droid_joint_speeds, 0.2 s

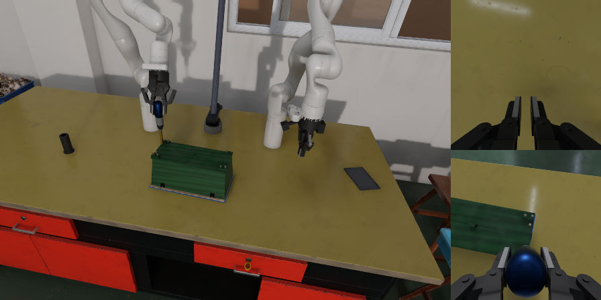R joints -42 22 -103 115 48 62 107, 392 -138 304, 43 6 -90, 13 -99 0, 35. L joints -42 18 -36 103 12 62 82, 432 422 232, 0 0 -100, -99 -17 0, 11. Camera 1310 262 809, -81 -11 -58, -17 98 5

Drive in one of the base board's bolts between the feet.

[0.00, 0.00, 0.00, 0.00, 0.00, 0.00, 0.00, 0.70, 0.00, 0.00, 0.00, 0.00, 0.00, 0.00, 0.00, 0.87]
